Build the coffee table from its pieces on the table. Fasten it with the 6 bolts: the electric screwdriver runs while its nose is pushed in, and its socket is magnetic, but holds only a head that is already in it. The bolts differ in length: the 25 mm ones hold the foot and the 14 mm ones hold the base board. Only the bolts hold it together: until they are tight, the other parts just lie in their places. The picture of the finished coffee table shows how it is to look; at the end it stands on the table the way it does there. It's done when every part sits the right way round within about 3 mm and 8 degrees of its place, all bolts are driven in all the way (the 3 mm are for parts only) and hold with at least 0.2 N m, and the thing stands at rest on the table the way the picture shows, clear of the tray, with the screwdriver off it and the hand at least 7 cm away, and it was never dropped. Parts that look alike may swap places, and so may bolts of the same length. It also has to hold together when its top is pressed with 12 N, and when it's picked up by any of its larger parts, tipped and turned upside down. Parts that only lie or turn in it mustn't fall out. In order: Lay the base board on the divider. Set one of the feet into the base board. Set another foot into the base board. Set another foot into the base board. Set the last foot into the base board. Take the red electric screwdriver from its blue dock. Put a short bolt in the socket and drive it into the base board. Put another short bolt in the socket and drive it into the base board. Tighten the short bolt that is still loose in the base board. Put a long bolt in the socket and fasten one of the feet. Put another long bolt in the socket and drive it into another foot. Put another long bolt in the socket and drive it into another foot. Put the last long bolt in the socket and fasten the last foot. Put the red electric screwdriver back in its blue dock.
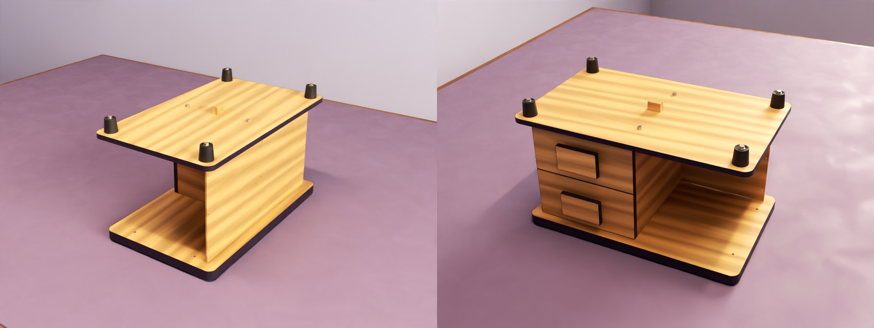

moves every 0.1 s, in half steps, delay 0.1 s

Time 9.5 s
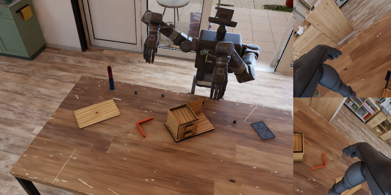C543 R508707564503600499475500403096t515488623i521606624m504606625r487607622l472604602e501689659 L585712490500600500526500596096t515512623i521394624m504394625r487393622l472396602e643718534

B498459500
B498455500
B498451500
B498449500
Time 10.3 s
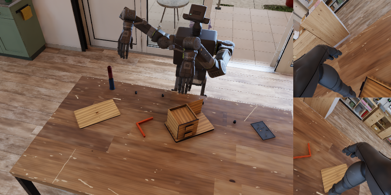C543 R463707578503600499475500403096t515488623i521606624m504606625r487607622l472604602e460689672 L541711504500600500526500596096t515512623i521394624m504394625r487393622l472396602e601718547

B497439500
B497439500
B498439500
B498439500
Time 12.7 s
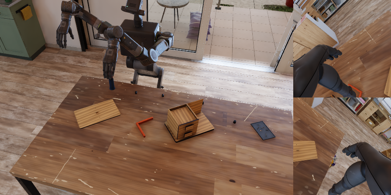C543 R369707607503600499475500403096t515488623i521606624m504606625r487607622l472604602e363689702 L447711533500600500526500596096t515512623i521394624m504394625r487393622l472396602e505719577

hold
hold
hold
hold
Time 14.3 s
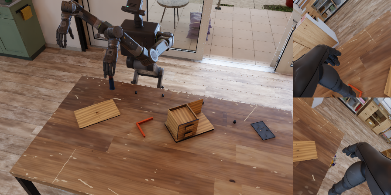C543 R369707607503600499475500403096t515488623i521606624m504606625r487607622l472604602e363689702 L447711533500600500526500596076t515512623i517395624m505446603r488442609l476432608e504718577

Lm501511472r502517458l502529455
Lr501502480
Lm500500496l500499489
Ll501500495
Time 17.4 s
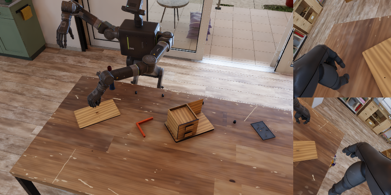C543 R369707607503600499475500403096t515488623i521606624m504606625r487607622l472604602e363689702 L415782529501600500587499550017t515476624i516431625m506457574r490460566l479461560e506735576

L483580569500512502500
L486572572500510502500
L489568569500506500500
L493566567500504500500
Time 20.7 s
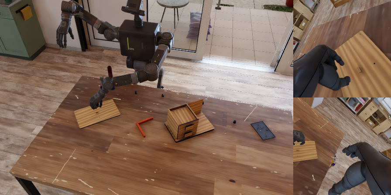C543 R369707607503600499475500403096t515488623i521606624m504606625r487607622l472604602e363689702 L411807552500600500590500543019t515477624i515430625m506457574r490460566l478461560e509748577

L494522511
L489538518
L487548519
L491550516
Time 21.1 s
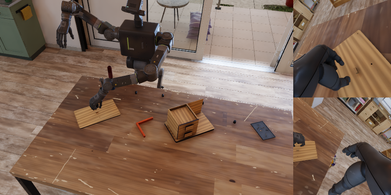C543 R369707607503600499475500403096t515488623i521606624m504606625r487607622l472604602e363689702 L409813554500600500590500543019t515477624i515430625m506457574r490460566l478461560e507753579

L494540511
L497528507
L500516502
hold
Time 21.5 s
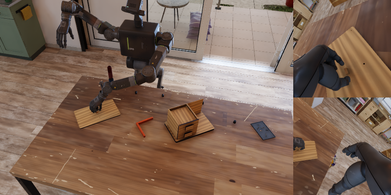C543 R369707607503600499475500403096t515488623i521606624m504606625r487607622l472604602e363689702 L408821556500600500590500543019t515477624i515430625m506457574r490460566l478461560e505757581

L502500500
hold
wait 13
L502502502
L500504502
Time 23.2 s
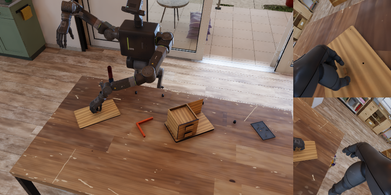C543 R369707607503600499475500403096t515488623i521606624m504606625r487607622l472604602e363689702 L408822556500600500590500543019t515477624i515430625m506457574r490460566l478461560e505757581

L500506502
L502506502
L504506501
L502498502
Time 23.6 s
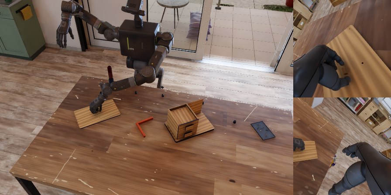C543 R369707607503600499475500403096t515488623i521606624m504606625r487607622l472604602e363689702 L407823556500600500590500543019t515477624i515430625m506457574r490460566l478461560e504758582

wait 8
Lt500499500i500499500
Lt500495500i500504500
hold
L502496502t500495500
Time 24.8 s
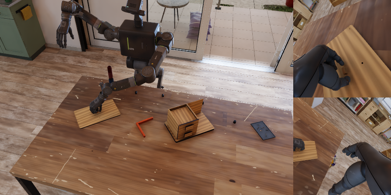C543 R369707607503600499475500403096t515488623i521606624m504606625r487607622l472604602e363689702 L407823556500600500590500543014t515474624i515432625m506457574r490460566l478461560e504758582

Lt500495500i500504500
Lt500496500i500504500
L502498500t500496500i500504500
Lt500496500i500504500
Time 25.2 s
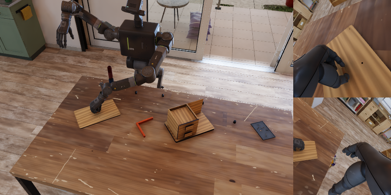C543 R369707607503600499475500403096t515488623i521606624m504606625r487607622l472604602e363689702 L408823556500600500590500543007t515469625i516436625m506457574r490460566l478461560e504757582

Lt500498500i500504500
L502496502t499501500i500505500
Lt500496499i500503499l500500499
Lt501491498i501506498m500500497r500500497l501500497
Lt501486496i502511496
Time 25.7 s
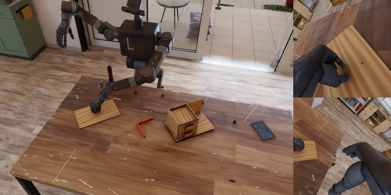C543 R369707607503600499475500403096t515488623i521606624m504606625r487607622l472604602e363689702 L407823556500600500590500543005t515468625i515438626m506457574r490460566l478461559e505757582

Lt501483494i502516494m500500497r500500497
Li502516494m500500497r500500497l501500498
Lt501483494i503517494m500500497r500500497l501500498
L502492500m500500497r500500497l500500498
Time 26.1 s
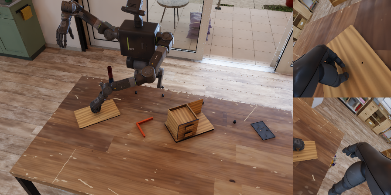C543 R369707607503600499475500403096t515488623i521606624m504606625r487607622l472604602e363689702 L408823556500600500590500543003t515466624i516439625m506456569r490460561l479461555e505757582

L502486502m500500497r500500497l500500498
L502474502m500500497l500500498
L500464502m500500497r500499497l500499498
L500462502m500500497l500499498
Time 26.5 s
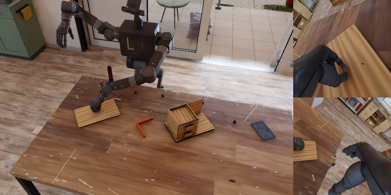C543 R369707607503600499475500403096t515488623i521606624m504606625r487607622l472604602e363689702 L408819556500600500590500543003t515466624i516439625m506456566r491460559l479460553e505756581

L502470502t502483494
L504482501m500499498r499499499l500499499
L502490500l500499499
Lt503483494r499499499
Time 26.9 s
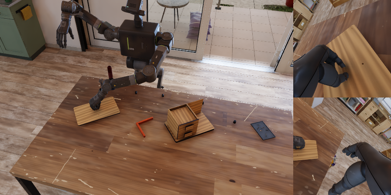C543 R369707607503600499475500403096t515488623i521606624m504606625r487607622l472604602e363689702 L408815556500600500590500543004t515466624i516439625m506455563r490459557l478459551e506754580

Lr500499499l500499499
Lr500498499
hold
hold
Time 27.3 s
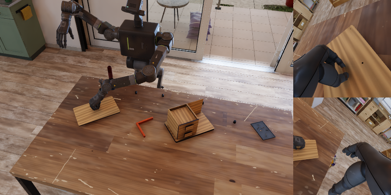C543 R369707607503600499475500403096t515488623i521606624m504606625r487607622l472604602e363689702 L407815556500600500590500543004t516466624i516439625m506455563r490457556l478458551e506754580

hold
hold
hold
hold
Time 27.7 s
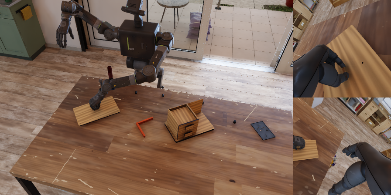C543 R369707607503600499475500403096t515488623i521606624m504606625r487607622l472604602e363689702 L407815556500600500590500543004t516466624i516439625m506455563r490457556l478458551e506754580

hold
hold
hold
hold
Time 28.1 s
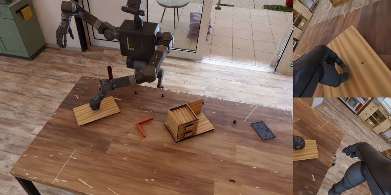C543 R369707607503600499475500403096t515488623i521606624m504606625r487607622l472604602e363689702 L407815556500600500590500543004t516466624i516439625m506455563r490457556l478458551e506754580

hold
hold
hold
hold
hold
